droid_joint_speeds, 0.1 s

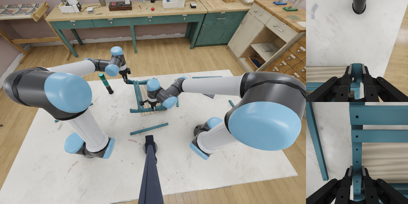R joints 40 2 128 130 90 -57, 287 -49 94, 0 0 -100, 99 13 0, 19. L joints 14 15 106 121 90 -69, 555 153 131, 0 0 -100, 99 12 0, 19. Camera -94 -7 847, 49 -6 -87, -11 -99 0

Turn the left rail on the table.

[-0.05, -0.02, 0.04, 0.02, 0.00, -0.20, 1.00, 0.00, -0.07, 0.11, 0.07, 0.05, 0.11, 1.00]
